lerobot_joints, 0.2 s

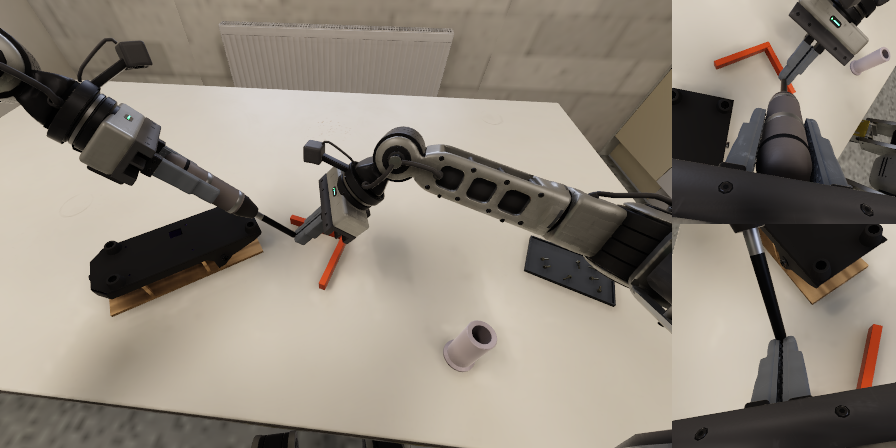R joints 54 32 -66 102 -97 61 -33, 420 16 102, 0 67 -74, 100 0 0, 2. L joints 62 55 -52 109 -74 78 -17, 420 134 225, 0 -65 -76, -91 -32 28, 35. Torso joints 380. Base. Head -6 50. Camera 117 -8 488, 64 -7 -77, -10 -99 0
{"right_j1.pos": 54.1, "right_j2.pos": 32.3, "right_j3.pos": -66.3, "right_j4.pos": 101.9, "right_j5.pos": -97.2, "right_j6.pos": 61.4, "right_j7.pos": -33.0, "right_grip.pos": 2, "left_j1.pos": 61.8, "left_j2.pos": 54.8, "left_j3.pos": -52.1, "left_j4.pos": 108.7, "left_j5.pos": -73.8, "left_j6.pos": 77.6, "left_j7.pos": -16.8, "left_grip.pos": 32, "t1.pos": 379.8, "forward.pos": 0.0, "left.pos": 0.0, "turn_left.pos": 0.0, "pan.pos": -6.0, "tilt.pos": 50.0}

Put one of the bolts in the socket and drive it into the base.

{"right_j1.pos": 54.0, "right_j2.pos": 32.4, "right_j3.pos": -66.2, "right_j4.pos": 102.0, "right_j5.pos": -97.1, "right_j6.pos": 61.2, "right_j7.pos": -33.0, "right_grip.pos": 0, "left_j1.pos": 61.9, "left_j2.pos": 54.7, "left_j3.pos": -52.2, "left_j4.pos": 108.7, "left_j5.pos": -73.7, "left_j6.pos": 77.7, "left_j7.pos": -16.7, "left_grip.pos": 23, "t1.pos": 380.0, "forward.pos": -0.1, "left.pos": 0.0, "turn_left.pos": 0.0, "pan.pos": -5.9, "tilt.pos": 50.0}
